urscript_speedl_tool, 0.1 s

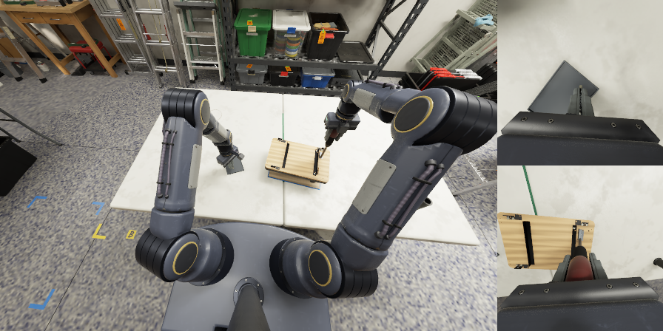R 360 549 479, 6 100 1, 99 -6 -10, 35. L -95 763 466, 8 100 -4, -62 2 -78, 2. Base. Camera 800, 0 85 52, 100 0 0

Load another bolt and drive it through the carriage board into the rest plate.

speedl(in_tool([-0.022, -0.137, -0.002, -0.85, 0.22, 0.00]), a=5) # right
rq_move(254) # right
speedl(in_tool([0.083, -0.028, -0.045, 0.33, 1.03, -0.35]), a=5) # left
rq_move(255) # left
set_base([0.000, 0.000, 0.00])
